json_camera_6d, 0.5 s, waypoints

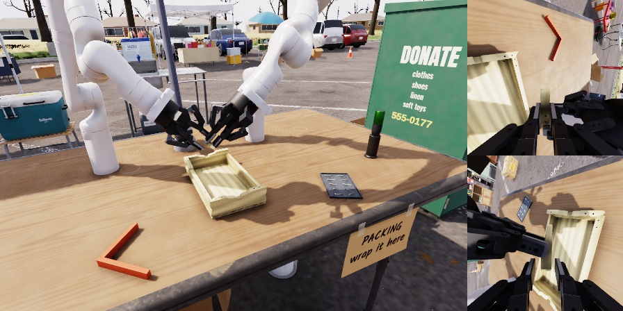R -95 -48 726, 72 55 43, -55 82 -13, 31. L -52 -48 706, -65 74 17, -72 -54 -44, 13. Camera 460, -4 -90 -43
{"right": {"position": [-0.095, -0.048, 0.726], "rotation": [0.427, 0.139, -0.894, -0.550, 0.824, -0.135], "gripper": 0.031}, "left": {"position": [-0.052, -0.048, 0.706], "rotation": [0.230, 0.409, -0.883, -0.722, -0.537, -0.437], "gripper": 0.013}}

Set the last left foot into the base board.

{"right": {"position": [-0.105, -0.055, 0.720], "rotation": [0.427, 0.139, -0.894, -0.551, 0.823, -0.135], "gripper": 0.031}, "left": {"position": [-0.046, -0.044, 0.708], "rotation": [0.230, 0.409, -0.883, -0.722, -0.537, -0.436], "gripper": 0.000}}
